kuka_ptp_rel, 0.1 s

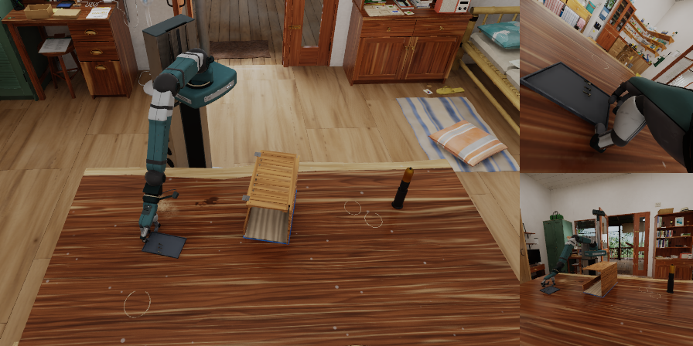R joints 64 72 74 -16 8, 393 -638 6, 17 -17 -97, 33 -92 22, 30, tips 17 15 107, 16 77 107, 7 43 74. Torso joints 666. Base. Camera 1321 -1147 1282, -44 57 -69, 79 62 1

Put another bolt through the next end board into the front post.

PTP_REL {A1 0.17, A2 1.41, A3 -3.22, A4 1.68, A5 0.25}
GRIP(28.1)
